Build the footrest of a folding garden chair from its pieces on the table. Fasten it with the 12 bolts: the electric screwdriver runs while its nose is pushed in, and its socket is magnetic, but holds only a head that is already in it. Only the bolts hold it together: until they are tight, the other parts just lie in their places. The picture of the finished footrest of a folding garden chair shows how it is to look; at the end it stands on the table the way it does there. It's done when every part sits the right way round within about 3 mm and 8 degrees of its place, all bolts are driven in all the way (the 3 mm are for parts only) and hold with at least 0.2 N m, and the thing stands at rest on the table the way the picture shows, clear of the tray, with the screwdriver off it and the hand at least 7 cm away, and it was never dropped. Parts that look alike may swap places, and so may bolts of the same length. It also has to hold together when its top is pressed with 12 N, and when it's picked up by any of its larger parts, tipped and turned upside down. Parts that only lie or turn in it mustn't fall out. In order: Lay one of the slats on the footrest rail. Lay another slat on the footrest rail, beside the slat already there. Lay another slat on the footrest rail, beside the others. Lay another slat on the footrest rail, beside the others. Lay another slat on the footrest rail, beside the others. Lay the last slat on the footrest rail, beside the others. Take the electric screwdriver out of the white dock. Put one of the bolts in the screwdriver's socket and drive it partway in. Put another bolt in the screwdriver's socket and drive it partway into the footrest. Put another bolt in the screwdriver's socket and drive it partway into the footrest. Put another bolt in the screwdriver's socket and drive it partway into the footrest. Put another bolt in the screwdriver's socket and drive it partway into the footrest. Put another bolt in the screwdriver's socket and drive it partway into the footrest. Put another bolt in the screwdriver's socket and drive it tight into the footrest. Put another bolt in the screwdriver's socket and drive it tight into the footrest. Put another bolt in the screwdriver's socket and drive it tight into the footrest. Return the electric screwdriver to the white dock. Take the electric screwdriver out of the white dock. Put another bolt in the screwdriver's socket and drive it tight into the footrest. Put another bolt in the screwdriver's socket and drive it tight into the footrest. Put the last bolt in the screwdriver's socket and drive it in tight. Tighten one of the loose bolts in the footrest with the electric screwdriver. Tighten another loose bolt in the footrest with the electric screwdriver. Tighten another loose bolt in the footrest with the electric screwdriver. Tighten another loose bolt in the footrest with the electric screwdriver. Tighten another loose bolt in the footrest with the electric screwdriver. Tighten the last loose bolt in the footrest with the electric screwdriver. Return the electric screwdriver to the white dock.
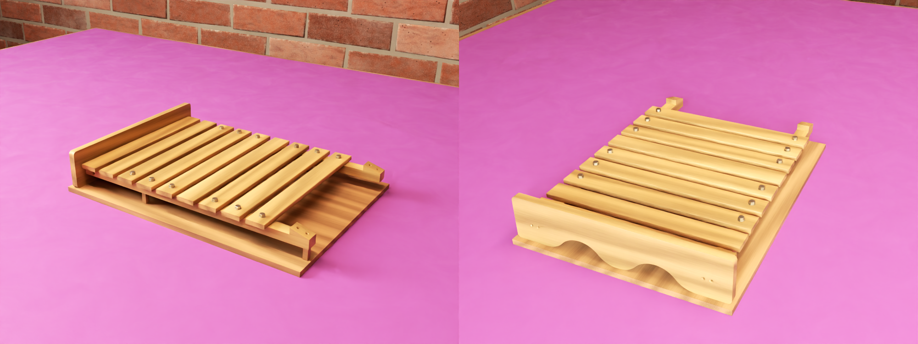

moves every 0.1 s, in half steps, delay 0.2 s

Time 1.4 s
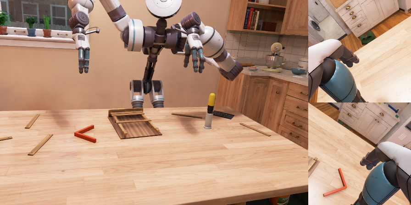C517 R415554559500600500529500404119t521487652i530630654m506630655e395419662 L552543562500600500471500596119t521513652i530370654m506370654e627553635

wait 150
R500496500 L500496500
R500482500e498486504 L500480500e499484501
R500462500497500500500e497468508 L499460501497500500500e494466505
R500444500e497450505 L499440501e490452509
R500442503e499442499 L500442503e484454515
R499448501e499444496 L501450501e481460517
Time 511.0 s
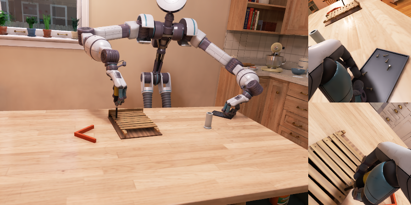C517 R456601577488599507558513420020t522539653i533578655m508580654e384521686 L638632640488598514591505541000t524457633i527427635m509446593e670561749

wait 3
L500504500
L500508500
L500510503
L501510501
L501510501
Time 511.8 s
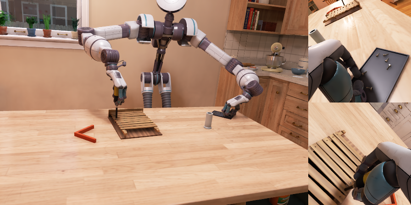C517 R456601577488599507558513420020t522539653i533578655m508580654e384521686 L638633640488598514591505541000t524457633i527427635m509446593e670562749

L500508500
L500506500
L500504500
hold
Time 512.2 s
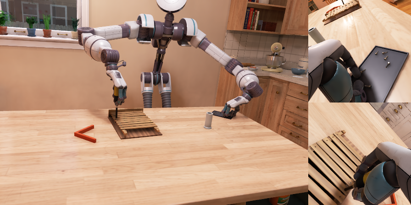C517 R456601577488599507558513420020t522539653i533578655m508580654e384521686 L638635641488598514591505541000t524457633i527427635m509446593e670562748

hold
hold
Lt500500501
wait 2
Rt500524491
Lt500496500i500504500
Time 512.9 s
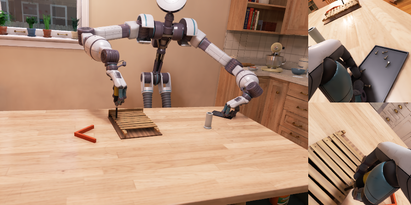C517 R456601577488599507558513420020t522539653i533578655m508580654e384521686 L638635641488598514591505541000t524456633i527427635m509446593e670562748

Lt500495500i501505500
Rt500524492
Lt500496500i501505500
Lt500497500
Lt500496500i500503500
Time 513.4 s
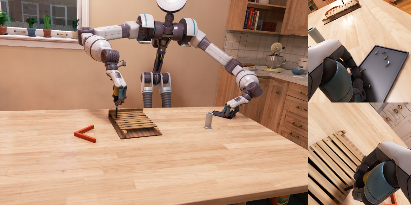C517 R456601577488599507558513420020t522539653i533578655m508580654e384521686 L638635641488598514591505541000t524452633i528432635m509446593e670562748

Lt500499499i500502499m500500499
Lt500496498i500504498m500500496
hold
Lm500500496
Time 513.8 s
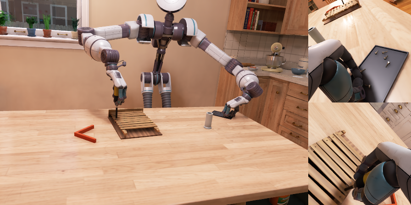C517 R456601577488599507558513420020t521539653i533578655m508580654e384521686 L638635641488598514591505541000t524451633i528434636m509446592e670562748

Li501504498m500500496
Lm500500496
Lm500500496
Lm500500496
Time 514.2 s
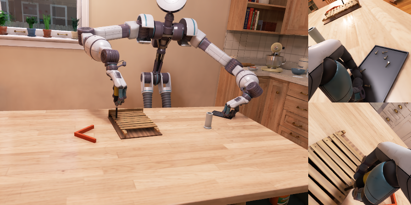C517 R456601577488599507558513420020t521539653i533578655m508580654e384521686 L638635641488598514591505541000t524451633i528434636m509445587e670562749

Lm500500496
Lm500500496
L500498500
L500492500m500499498
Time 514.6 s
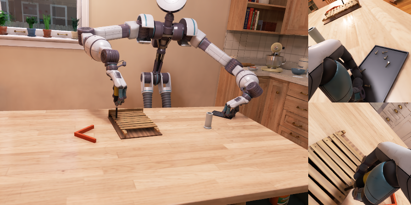C517 R456601577488599507558513420020t521539653i533578655m508580654e384521686 L638635641488598514591505541000t524451633i528434636m509445582e670562749

L501484499t501496498
L501482499m500499499
L500486500
hold
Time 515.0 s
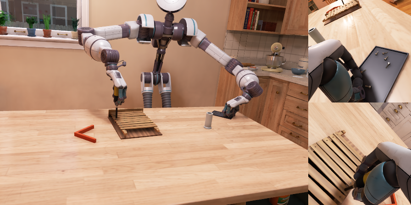C517 R456601577488599507558513420020t521539653i533578655m508580654e384521686 L638633640488598514591505541000t524450633i528434636m509445579e670562749

hold
hold
hold
hold
